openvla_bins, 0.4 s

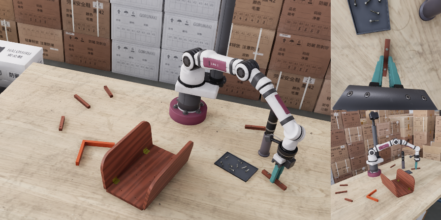R 416 261 1676, -12 76 64, 79 -31 52, 12. Camera 1195, 7 -80 -59

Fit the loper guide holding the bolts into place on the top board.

93 98 107 128 121 123 0
